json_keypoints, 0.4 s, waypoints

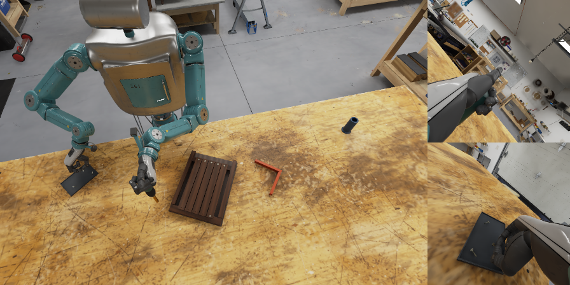R 412 -360 19, 16 2 -99, 46 -88 5, 0, tips 18 39 106, 19 52 108, 7 44 70. L 711 -15 357, 69 -72 8, -72 -69 -4, 0, tips 65 -95 80, 22 -33 67, 5 -29 64. Base. Camera 965 223 961, -54 6 -84, 14 99 -3
{"right": {"points": [393.0, -363.1, 137.2, 407.3, -351.5, 18.2, 416.6, -369.2, 19.3], "thumb": [17.7, 38.6, 105.9], "index": [19.1, 51.5, 107.7], "middle": [6.6, 43.5, 69.7]}, "left": {"points": [628.9, 71.6, 347.8, 704.0, -22.2, 356.8, 718.4, -8.4, 357.5], "thumb": [64.7, -95.4, 79.9], "index": [21.7, -32.6, 67.1], "middle": [5.0, -28.5, 63.6]}, "base": [0.0, 0.0, 0.000]}

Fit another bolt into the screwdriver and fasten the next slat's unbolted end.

{"right": {"points": [398.5, -353.6, 163.4, 423.7, -329.6, 48.1, 433.4, -347.1, 48.3], "thumb": [17.6, 39.9, 105.2], "index": [19.2, 49.0, 105.9], "middle": [6.5, 43.7, 69.9]}, "left": {"points": [617.7, 58.0, 363.0, 682.5, -43.1, 371.8, 698.4, -30.9, 372.4], "thumb": [64.5, -96.1, 80.1], "index": [22.3, -35.8, 62.3], "middle": [5.3, -34.3, 57.5]}, "base": [0.0, 0.5, 0.000]}
